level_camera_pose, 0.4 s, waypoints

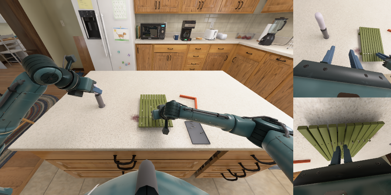R 66 457 393, -18 81 56, -97 -4 -25, 10. L -246 264 376, 11 76 64, 98 0 -18, 45. Base. Head 0 39. Camera 526, 0 63 78, 100 0 0
R517614348482581556403496475010 L439566344511576564598500482045 B500500500 E500500

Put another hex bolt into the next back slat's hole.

R518605346482582555404498471015 E499500
